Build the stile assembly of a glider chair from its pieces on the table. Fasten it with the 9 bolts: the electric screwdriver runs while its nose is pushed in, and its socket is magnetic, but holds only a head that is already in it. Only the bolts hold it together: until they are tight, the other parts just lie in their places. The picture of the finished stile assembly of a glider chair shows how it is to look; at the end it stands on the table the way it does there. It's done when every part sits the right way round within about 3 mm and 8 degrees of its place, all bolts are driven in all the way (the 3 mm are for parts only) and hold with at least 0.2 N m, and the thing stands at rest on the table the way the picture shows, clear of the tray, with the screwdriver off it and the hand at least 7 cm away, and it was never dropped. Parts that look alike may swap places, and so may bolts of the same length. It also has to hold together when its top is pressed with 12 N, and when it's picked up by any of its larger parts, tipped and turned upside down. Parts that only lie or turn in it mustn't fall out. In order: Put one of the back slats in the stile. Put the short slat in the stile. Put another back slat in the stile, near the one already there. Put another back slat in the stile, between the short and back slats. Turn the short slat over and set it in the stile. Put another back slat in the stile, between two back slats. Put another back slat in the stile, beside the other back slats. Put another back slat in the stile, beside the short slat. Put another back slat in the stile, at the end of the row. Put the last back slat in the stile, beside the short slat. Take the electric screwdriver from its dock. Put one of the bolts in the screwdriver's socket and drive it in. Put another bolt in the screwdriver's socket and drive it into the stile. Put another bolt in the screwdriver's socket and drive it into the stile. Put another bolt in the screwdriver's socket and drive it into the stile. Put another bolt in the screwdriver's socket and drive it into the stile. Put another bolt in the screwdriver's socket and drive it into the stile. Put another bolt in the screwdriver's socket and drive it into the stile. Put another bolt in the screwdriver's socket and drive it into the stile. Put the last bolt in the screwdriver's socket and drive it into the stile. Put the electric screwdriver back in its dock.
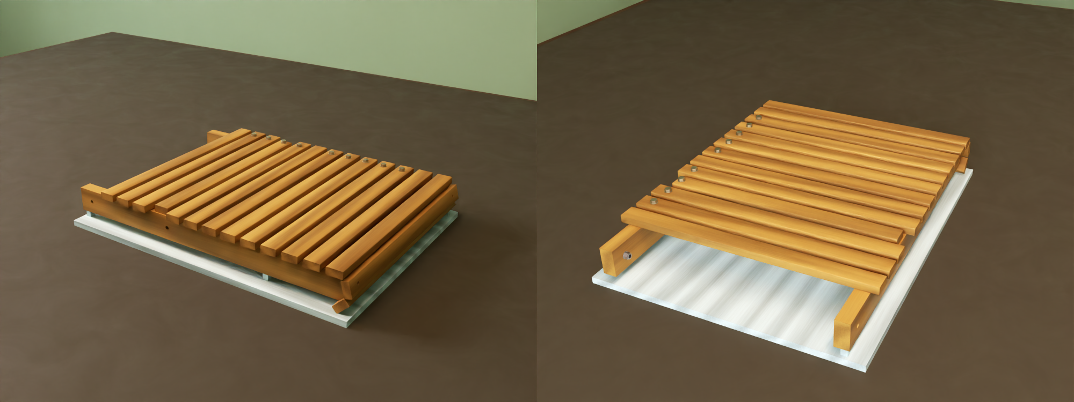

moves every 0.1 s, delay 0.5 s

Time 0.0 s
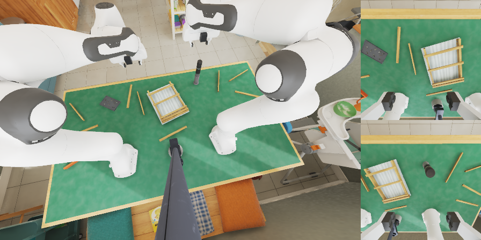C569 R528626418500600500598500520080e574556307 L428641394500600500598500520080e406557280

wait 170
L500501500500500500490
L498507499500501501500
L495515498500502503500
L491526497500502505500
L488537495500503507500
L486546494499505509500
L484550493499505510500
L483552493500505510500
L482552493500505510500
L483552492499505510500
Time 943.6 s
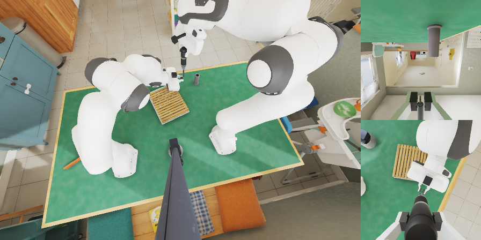C569 R503630407469592476441501581036e569557313 L505687408596519520479500598010e446589317

hold
hold
hold
hold
hold
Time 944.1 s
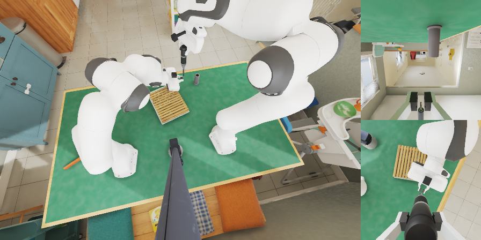C569 R503629407469592476441501580036e570557313 L505687408596519520479500598010e446589317

hold
hold
hold
hold
hold
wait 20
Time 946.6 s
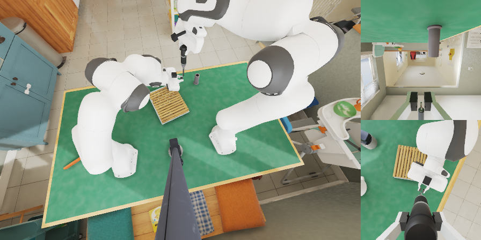C569 R503629407469592476441501580036e570557313 L505687408596519520479500598010e446589317

hold
hold
hold
hold
hold
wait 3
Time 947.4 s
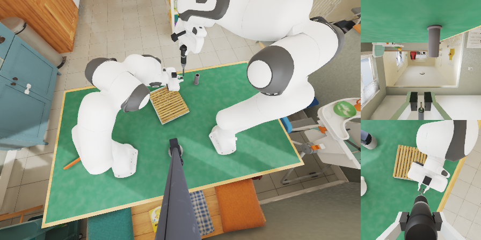C569 R503629407469592476441501580036e570557313 L505687408596519520479500598010e446589317

hold
hold
hold
hold
hold
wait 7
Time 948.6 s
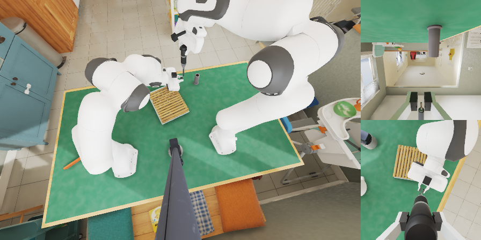C569 R503629407469592476441501580036e570557313 L505687408596519520479500598010e446589317

hold
hold
hold
hold
hold
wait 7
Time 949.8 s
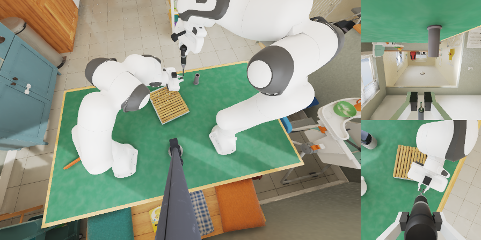C569 R503629407469592476441501580036e570557313 L505687408596519520479500598010e446589317

hold
hold
hold
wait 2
R501498499 L499500500
R500497496 L493499499
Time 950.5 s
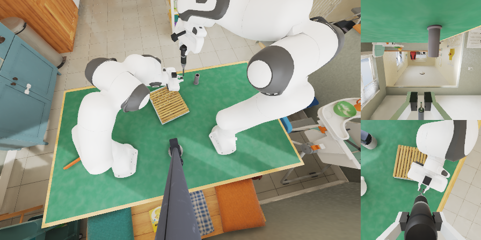C569 R503629407469592476441501580036e570557313 L505687408596519520479500598010e446589317

R500497492 L485496497500500500509
R499504483 L476493495500500502500
R498513474 L469490492500501506500
R497520465 L462485491500501510500e483475485
R497523460500500500500 L456481489500501513500
R497523458 L454480488500501514500
